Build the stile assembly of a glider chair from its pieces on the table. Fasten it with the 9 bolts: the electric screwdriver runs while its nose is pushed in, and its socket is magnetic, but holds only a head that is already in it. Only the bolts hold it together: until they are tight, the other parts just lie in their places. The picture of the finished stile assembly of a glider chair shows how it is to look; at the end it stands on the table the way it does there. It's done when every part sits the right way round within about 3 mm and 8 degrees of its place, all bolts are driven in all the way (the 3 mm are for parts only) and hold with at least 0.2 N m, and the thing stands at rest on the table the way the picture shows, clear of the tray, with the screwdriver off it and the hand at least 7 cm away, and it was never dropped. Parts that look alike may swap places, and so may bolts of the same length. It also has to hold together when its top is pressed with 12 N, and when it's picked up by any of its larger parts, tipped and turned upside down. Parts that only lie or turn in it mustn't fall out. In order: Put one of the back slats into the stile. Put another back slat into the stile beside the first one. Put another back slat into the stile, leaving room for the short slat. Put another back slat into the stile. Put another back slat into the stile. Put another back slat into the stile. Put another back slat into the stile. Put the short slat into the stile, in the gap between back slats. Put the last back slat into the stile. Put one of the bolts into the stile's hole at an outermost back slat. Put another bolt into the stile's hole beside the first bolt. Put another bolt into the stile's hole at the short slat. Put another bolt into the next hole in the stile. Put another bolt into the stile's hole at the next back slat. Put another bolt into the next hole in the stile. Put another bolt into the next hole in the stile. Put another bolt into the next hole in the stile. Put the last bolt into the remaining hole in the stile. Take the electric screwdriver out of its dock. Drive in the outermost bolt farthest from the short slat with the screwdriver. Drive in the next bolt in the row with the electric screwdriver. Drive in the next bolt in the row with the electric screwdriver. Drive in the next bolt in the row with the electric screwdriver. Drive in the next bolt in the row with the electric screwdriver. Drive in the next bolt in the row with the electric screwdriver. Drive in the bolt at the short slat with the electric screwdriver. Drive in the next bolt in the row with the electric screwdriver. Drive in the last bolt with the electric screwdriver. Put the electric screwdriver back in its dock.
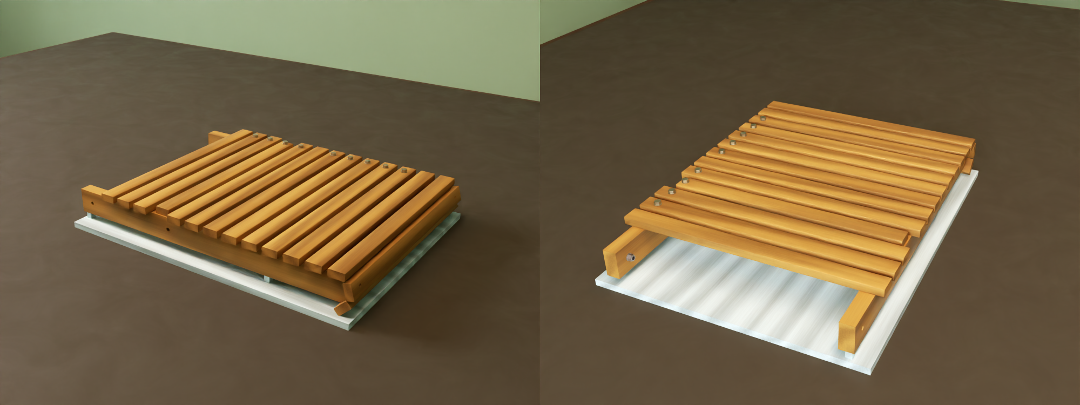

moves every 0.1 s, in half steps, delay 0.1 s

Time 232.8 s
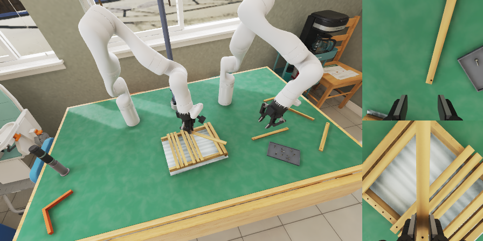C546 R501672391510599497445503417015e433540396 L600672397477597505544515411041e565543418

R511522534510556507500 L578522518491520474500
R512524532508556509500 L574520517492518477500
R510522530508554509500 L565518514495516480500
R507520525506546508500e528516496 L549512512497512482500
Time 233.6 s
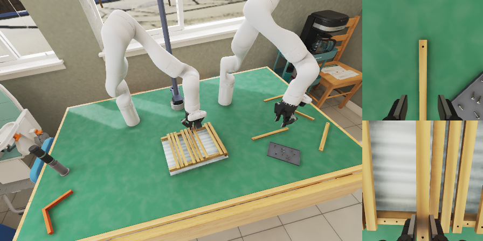C546 R504680402499600504405501469015e448545399 L622678402501600500528500404041e570543419

hold
hold
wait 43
L500500500500500500496
L496504499
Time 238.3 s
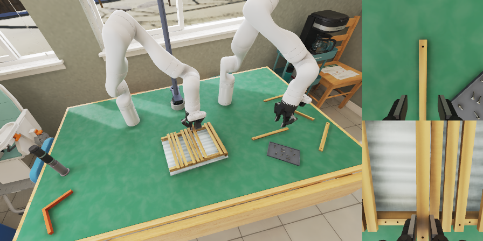C546 R505680403499600505404501471015e449546399 L622678402501600500528500404041e570543419

R502502501e500504494 L492510498500500500492
R501506502 L487520496
R501510504 L481528495
R499514504 L475538493
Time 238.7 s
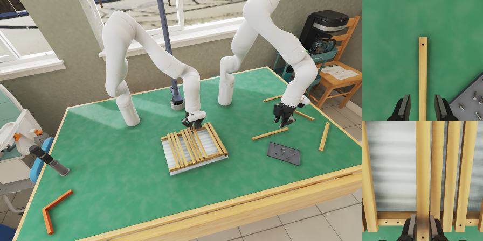C546 R505681403499600505404501471015e449546398 L621680401501600500528500404033e570543418

R499514504 L474546490e496522472
R499514504 L476548491
R499512504498500501500 L479546492
R499512502 L484538498
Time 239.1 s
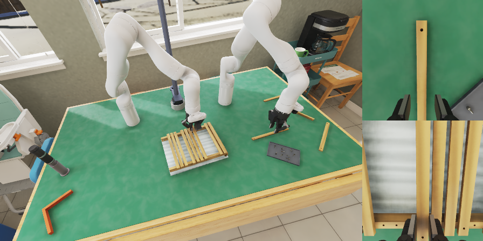C546 R505683404499600505404501471015e450547398 L615689399501600500527500404033e569548412

R500508500 L490530499
L494518498
R500504500 L498512499
L500506500
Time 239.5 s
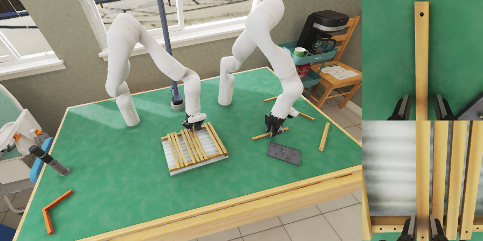C546 R505685404499600504404500471015e452548398 L613696399501600500528500404033e571551409

hold
hold
L500500500500500500468
hold
hold
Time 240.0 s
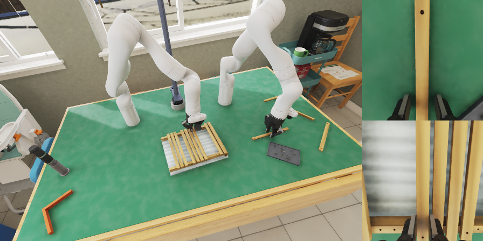C546 R505686404499600503404500471015e452548398 L613697399501600500528500404033e571551408

hold
hold
L500500500
hold
hold
